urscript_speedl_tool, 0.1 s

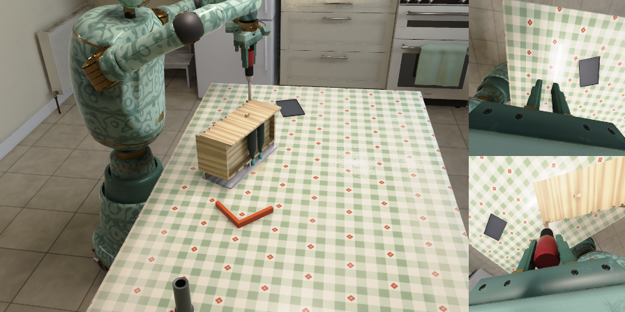R 27 636 1612, 0 100 1, -58 1 -82, 36. L -2 710 1959, 0 100 0, 96 0 -29, 20. Base. Camera 1723, -2 54 84, 100 4 0

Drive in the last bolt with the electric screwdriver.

speedl(in_tool([0.000, 0.000, 0.000, 0.00, 0.00, 0.00]), a=5) # right
rq_move(194) # right
speedl(in_tool([0.000, 0.000, 0.000, 0.00, 0.00, 0.00]), a=5) # left
rq_move(209) # left
set_base([0.000, 0.000, 0.00])
